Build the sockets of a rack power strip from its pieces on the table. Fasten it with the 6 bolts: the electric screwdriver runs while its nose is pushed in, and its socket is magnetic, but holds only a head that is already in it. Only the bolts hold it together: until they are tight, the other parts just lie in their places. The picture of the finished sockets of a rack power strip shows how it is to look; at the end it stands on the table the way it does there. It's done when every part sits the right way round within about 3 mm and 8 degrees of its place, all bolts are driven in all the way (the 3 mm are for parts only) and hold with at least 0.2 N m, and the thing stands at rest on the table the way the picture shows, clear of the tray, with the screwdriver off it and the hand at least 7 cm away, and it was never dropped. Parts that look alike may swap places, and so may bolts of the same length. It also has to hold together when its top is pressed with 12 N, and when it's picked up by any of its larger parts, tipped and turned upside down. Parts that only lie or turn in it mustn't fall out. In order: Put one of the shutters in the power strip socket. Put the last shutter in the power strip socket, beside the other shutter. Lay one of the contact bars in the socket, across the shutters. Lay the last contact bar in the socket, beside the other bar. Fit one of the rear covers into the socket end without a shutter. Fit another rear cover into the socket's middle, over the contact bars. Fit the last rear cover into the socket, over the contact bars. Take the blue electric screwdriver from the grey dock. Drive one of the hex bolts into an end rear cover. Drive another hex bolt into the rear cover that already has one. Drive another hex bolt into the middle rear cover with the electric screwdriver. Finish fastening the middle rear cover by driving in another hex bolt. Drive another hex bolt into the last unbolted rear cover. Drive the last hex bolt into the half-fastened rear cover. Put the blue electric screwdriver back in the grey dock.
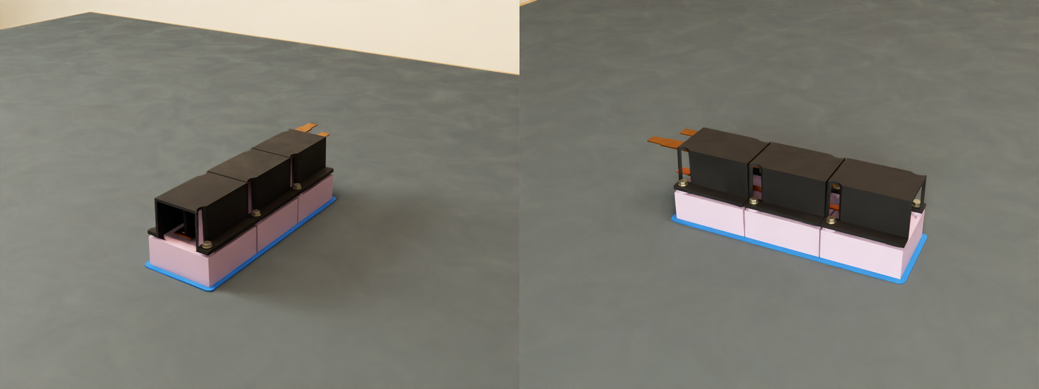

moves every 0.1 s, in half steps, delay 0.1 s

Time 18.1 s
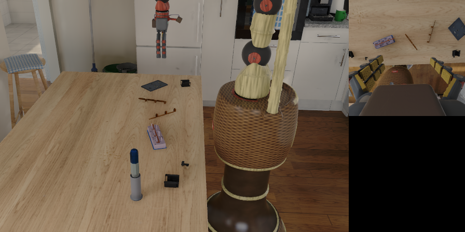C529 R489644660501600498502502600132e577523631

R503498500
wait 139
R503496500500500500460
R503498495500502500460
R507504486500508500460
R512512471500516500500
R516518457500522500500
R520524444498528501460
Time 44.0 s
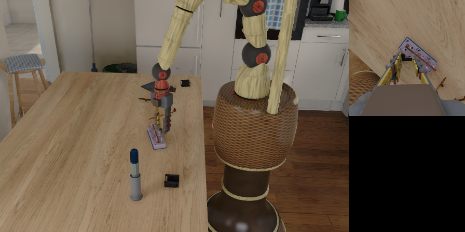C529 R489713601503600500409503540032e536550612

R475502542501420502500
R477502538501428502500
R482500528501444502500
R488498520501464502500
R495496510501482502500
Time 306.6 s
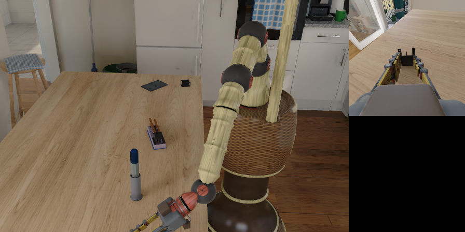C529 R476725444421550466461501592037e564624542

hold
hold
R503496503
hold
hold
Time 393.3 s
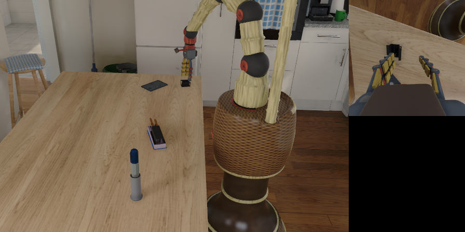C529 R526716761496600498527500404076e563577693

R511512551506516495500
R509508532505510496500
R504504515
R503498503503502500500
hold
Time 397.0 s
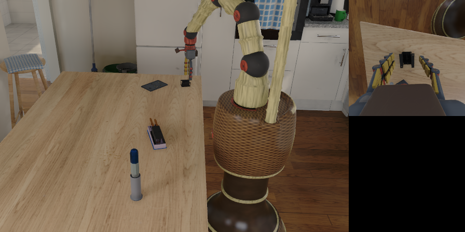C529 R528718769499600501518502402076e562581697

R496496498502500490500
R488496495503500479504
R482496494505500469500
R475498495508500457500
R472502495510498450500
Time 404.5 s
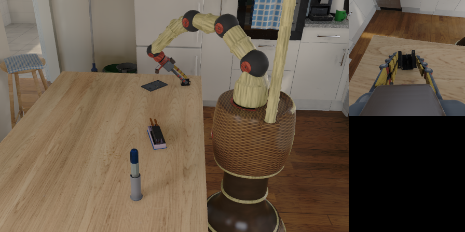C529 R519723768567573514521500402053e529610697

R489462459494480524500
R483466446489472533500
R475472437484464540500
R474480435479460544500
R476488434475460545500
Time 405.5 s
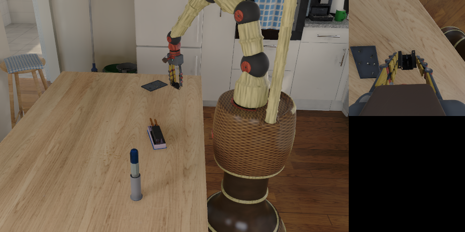C529 R507717737499600499577500437053e551572681

R468502438455458530500
R467506439454458529500
R465508440453458524500
R465508440451458520500
R465512440450460516500
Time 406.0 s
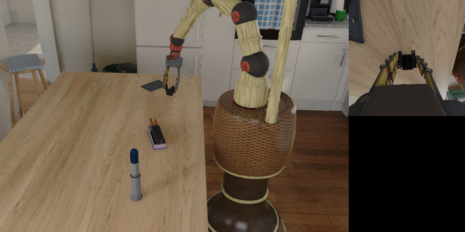C529 R497719720487587452597500475053e549582691

R466518445455464512500
R470522452462470508500
R479522466473478505500
R488518476481486503500
R495512488490492503500
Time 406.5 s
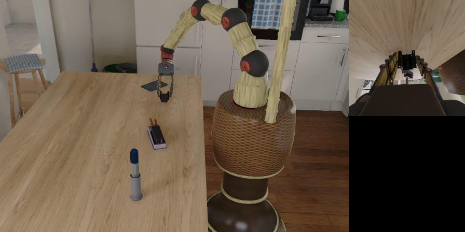C529 R491725711496571429600501495053e538601700

R500508494
R503502497
hold
R502498499
hold
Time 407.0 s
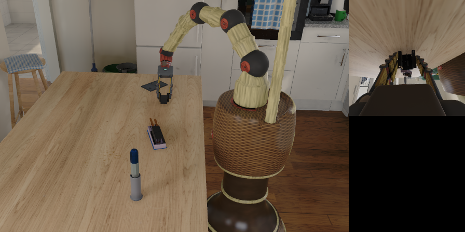C529 R491726711496570428600502497053e538603700

hold
hold
R503498497
R503500497
R503500497
R502500499
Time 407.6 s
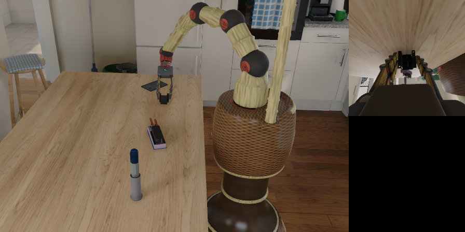C529 R491727711497570428600502497053e538604700

R504502499
R504502499
R502496499
hold
hold
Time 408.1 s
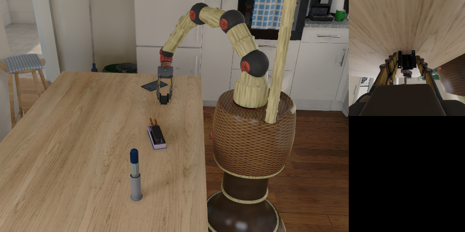C529 R491727711497570428600502497053e538604701

hold
hold
hold
R503496497
R503496497500500500514
R503496497500500500513
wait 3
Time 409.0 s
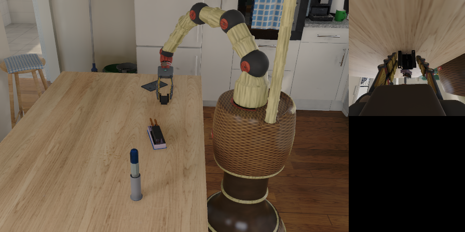C529 R491727711497569428600502497067e538604701

hold
R502496499500500500503
R501490502
R502484506
R502478512
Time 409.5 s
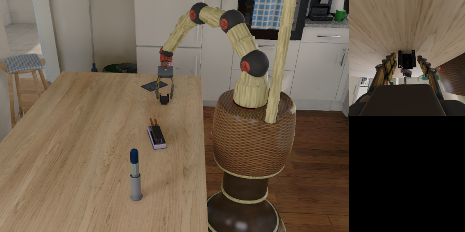C529 R491726711497569428600501497070e538603701

R503478513
R503478513
R504482507
R503488503
hold
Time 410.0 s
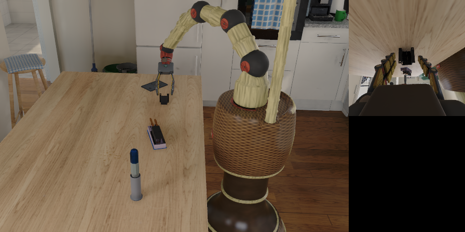C529 R491722714497569428600501497070e539602701

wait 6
R502496499502500499503
R502494496507500499500
R501490492513500500500
R500484484526500499500
R500478482537500500503
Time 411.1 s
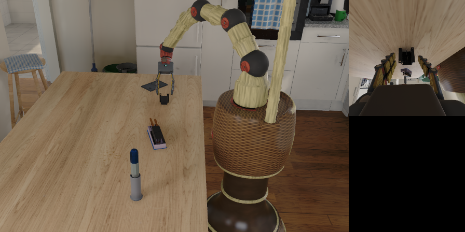C529 R491721714497574433600501497070e539595697

R499474477547500500496
R499474477554500499500
R499476477557500499500
R501478476558500498505
R502480475557500496500
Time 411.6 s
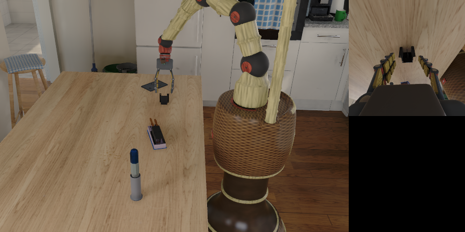C529 R491716708497598478600502497068e544571673

R501480473557500496500
R501482476551500499500
R498486479544498499500
R500490484533498498500
R501494489521500498500
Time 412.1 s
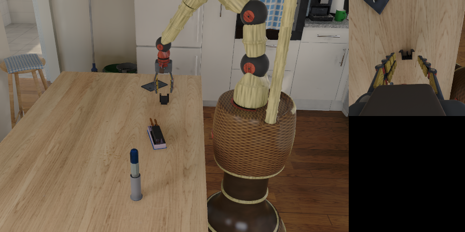C529 R490712703498598518600502498068e547563653

hold
R502496499503500500500
hold
hold
hold
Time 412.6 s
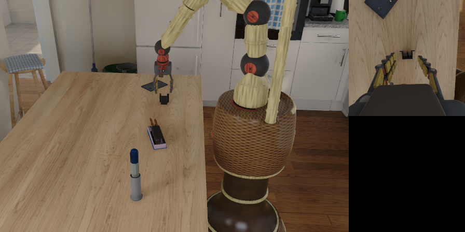C529 R490712702499597525600502498068e548563651

hold
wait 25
R502498499503500500492
R503500497507500499500
R503502495516500500500
R504504489527500498500
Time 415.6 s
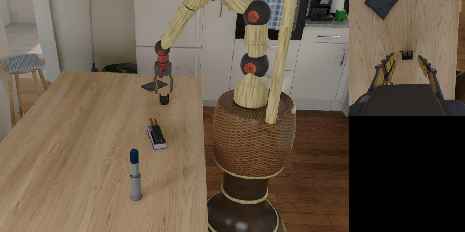C529 R490712702499596528600501498067e548564650

R501510483538500499500
R500514482547500500500
R501516483554498499500
R501516486557498499500
R500518487554498499500
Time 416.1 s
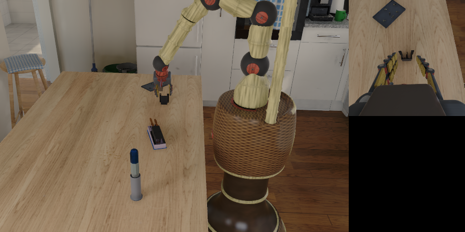C529 R491716699501578562600500499060e545578637

R501520492547498500500
R502518499538498502492
R504518505527498501500
R505518509516500500500
R506518513507500499500
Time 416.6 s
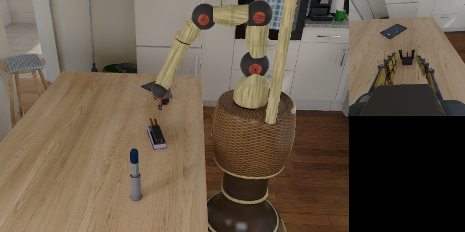C529 R491721698501553585600500499058e537594632

R503516513
R503512510
R501506504500498500479
R501502502
hold
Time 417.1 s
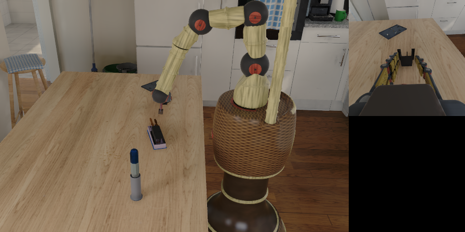C529 R491725700500551586600500500042e535597633

hold
hold
hold
R503498500498502501490
hold
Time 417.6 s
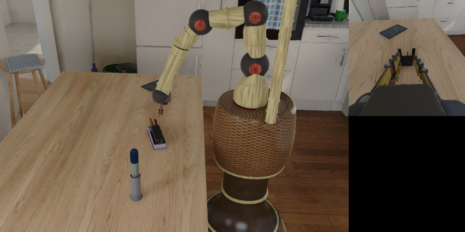C529 R491725700500551586600500500037e535597633

hold
R503498500500500500500
hold
hold
hold
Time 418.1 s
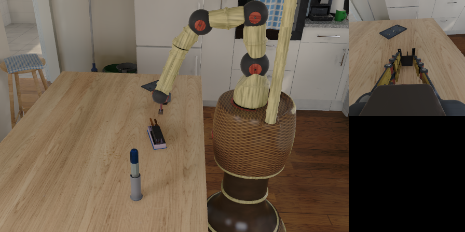C529 R491725700501551586600500499036e535597633

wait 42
R501494502
R503488500
R503476500
R503470500
R501466502
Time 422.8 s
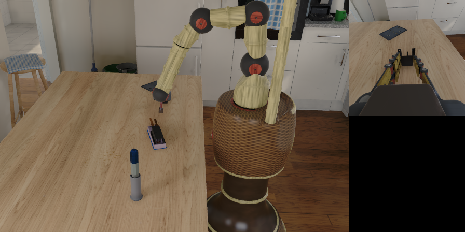C529 R491720700500551586600500500036e537594633

R498470501
R498476501
R500482500
hold
hold
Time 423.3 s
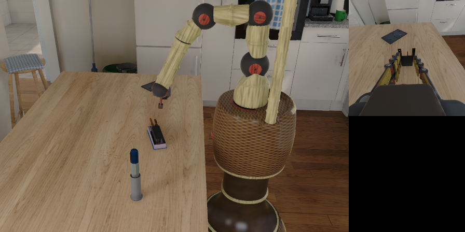C529 R491716700500551586600500499036e539591632

hold
hold
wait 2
B500497500
B500491500
B500483500
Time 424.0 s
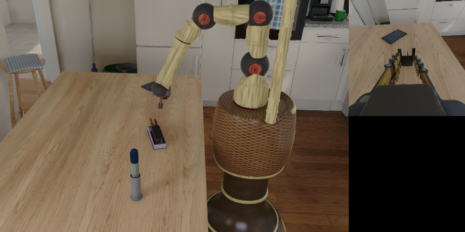C529 R491716701501551586600500499036e539591634

B500475500
R502498506 B500467500
B500460500
B500453500
B500447500
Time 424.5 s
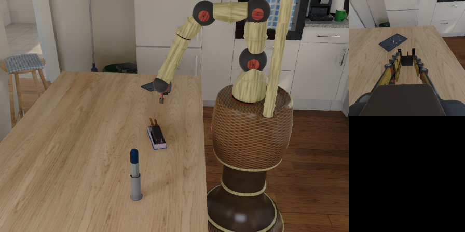C529 R491716720501551586600500499036e540591653

B500442501
B500437501
B500433500
B500430500
B500428500
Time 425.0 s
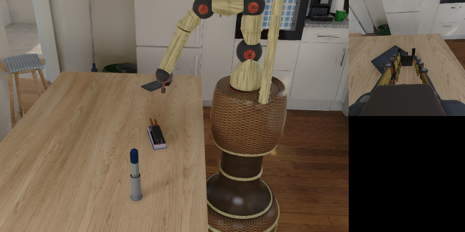C529 R492716754500551586600500499036e541591686

B500427500
B500427500
B500428500
B500430500
B500434501
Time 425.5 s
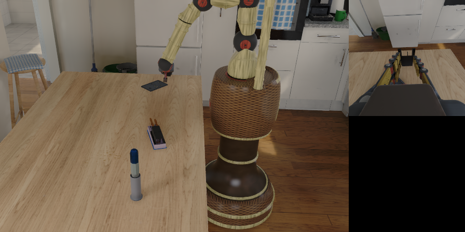C529 R493716792500551586600500500036e542591724

B500438501
B500442500
B500447500
B500453500
B500460500
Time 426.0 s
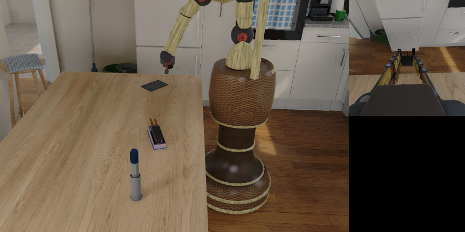C529 R494716822500551586600500500036e542591754

B500468500
B500476500
B500484500
B500492500
hold
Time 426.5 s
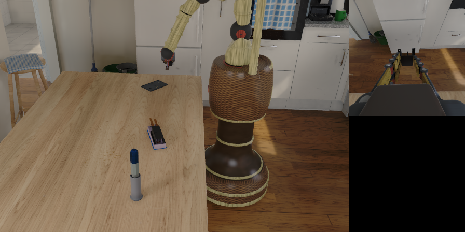C529 R494716834500551586600500500036e543591766

hold
hold
hold
hold
hold
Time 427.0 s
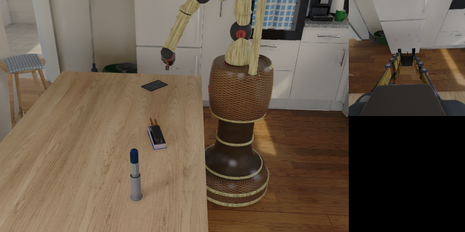C529 R494716833500551586600500500036e543591766

hold
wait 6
R503496497500498500500
R502490487496494498500
R504484473492488496500
R504476455486478496500
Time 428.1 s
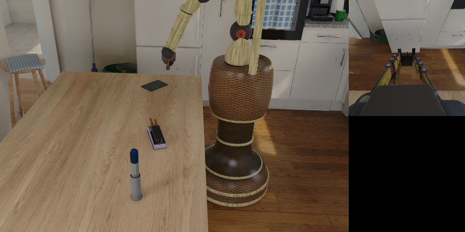C529 R494715831497553585600499504036e545588764

R508472438482468494500
R512470424477460491500
R514472417474456488500
R510474416474456488500
R507476415476454487500
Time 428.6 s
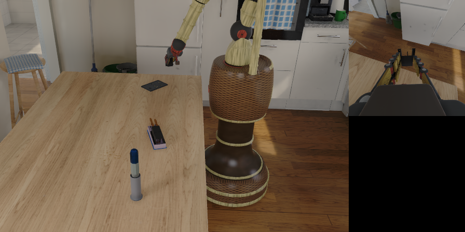C529 R496708811474570567591495540036e566571760

R506478414474454485500
R506480411476454484500
R503480411479452484500e529446497
R502482409480452483500
R499482409481452484500
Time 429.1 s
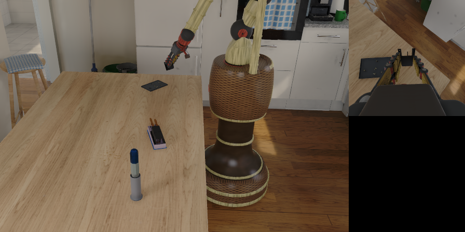C529 R497703785462586535562495579036e577556758

R500488411483452483500
R499486412485450482500
R499490415486452483500
R498494423490458485500
R497494429491462486500
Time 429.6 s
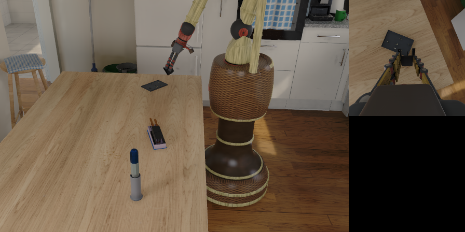C529 R496701764465593512527498596036e571545756

R498494442492468488500
R498496460496478493500e458484491
R498498473498484494500
R501494476499486496500
R501496476499486496500e472492492
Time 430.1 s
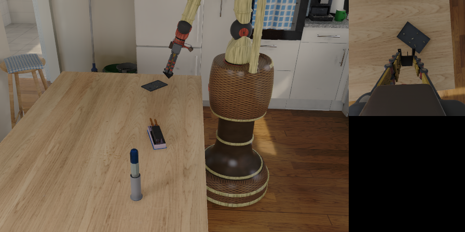C529 R495700752471596502506499600036e561539753

R498496476499486496500
R501496476499486496500e478496492
R501500476499486496500e486502493
R501496470498484494500e492504491
R502496465499482493500
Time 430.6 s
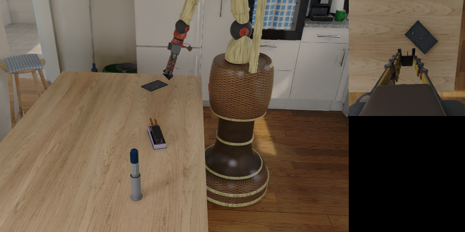C529 R494700745475597499494500600036e558538751

R502496459499480493500e488504486
R502498459499478493500
R502498453499476493500
R500494432501466489500e488512473
R500494411504456483500
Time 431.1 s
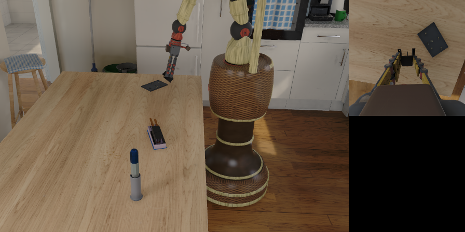C529 R494699732484599495472500596036e556539746

R501494402506450479500
R501494402509450479500
R500498403510450481500
R500502403511450483500
R501502402513452484500
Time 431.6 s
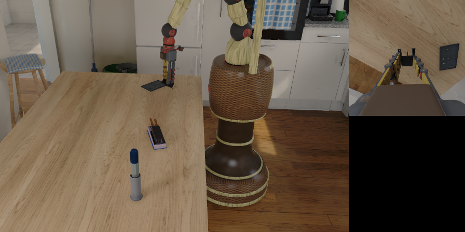C529 R493700702504600504429501570036e549545731

R501502402514452486500
R504504402515452487500
R505506404518452487500
R507506400518452490500
R507506397519450492500
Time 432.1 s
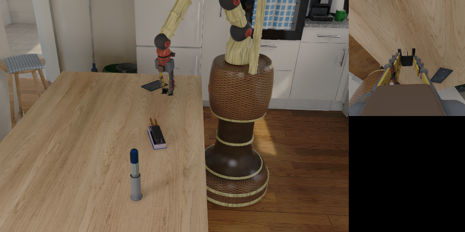C529 R494702677510597522407502537036e545557710

R507508397520450496500
R506510398521452498500
R505514401520452499500
R507518405518454500500
R507520418517460501500
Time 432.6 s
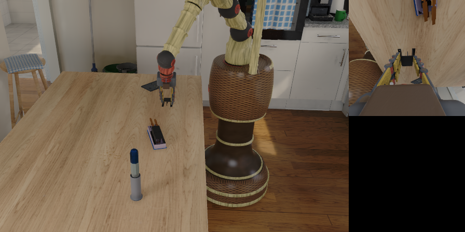C529 R495707647497589545401502490036e547574686

R507518434513466502500
R505512456508476504500
R505504475505486503500
R502498490501494502500
hold
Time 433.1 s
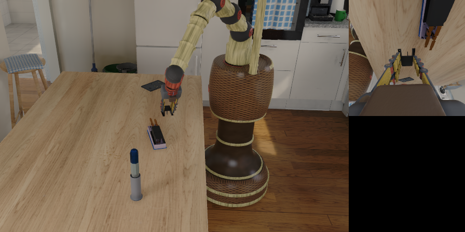C529 R496709638488586550403502474036e550583676

hold
R503498503
hold
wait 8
R499496498
R492496494500498497500
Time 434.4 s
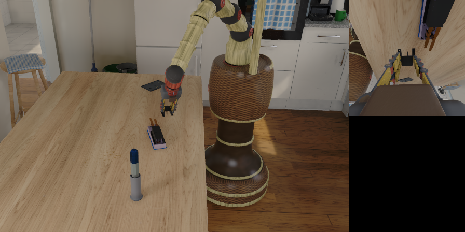C529 R496709638489586549403502474036e550583676

R483496486500498494500
R472498474501500492500
R463500463499500490500
R455502457500498487500
R454502455500498487500
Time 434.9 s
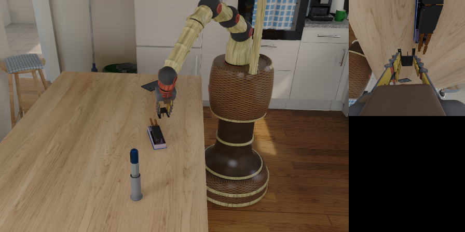C529 R489710630495587550404509474036e543595672

R460500458498498488500
R469498466498498491500
R478496480499500496500
R488496489500500497500
hold
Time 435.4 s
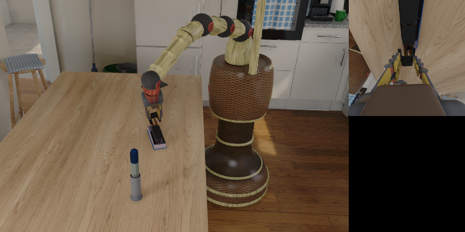C529 R479711621502587550405518473036e537612669

hold
hold
hold
hold
hold
hold
